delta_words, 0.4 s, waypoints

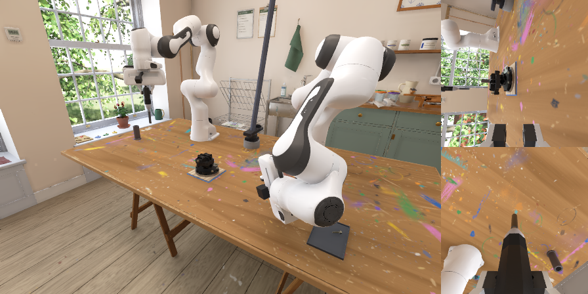R -374 141 1103, 0 100 0, -100 0 -2, 30. L 149 373 613, -27 30 91, 29 93 -22, 16. Camera 1252, 0 37 93, 100 0 0

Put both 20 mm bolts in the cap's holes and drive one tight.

R up 1 close 30 L right 37 down 5 near 25 tipaway 4 ccw 19 tipright 16
